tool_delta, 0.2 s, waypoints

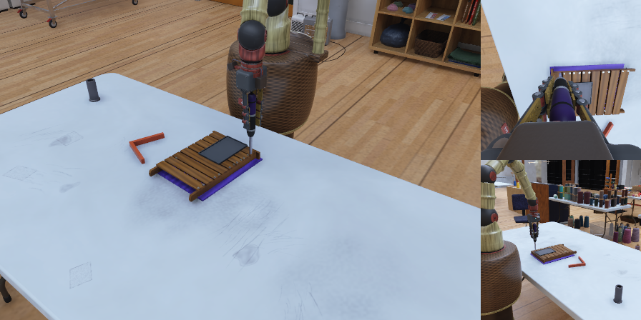R 35 662 1158, 0 100 -2, -65 -1 -76, 29. Base. Camera 828, 0 58 82, 100 0 0

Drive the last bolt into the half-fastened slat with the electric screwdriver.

R500500496499501500471 B500499500
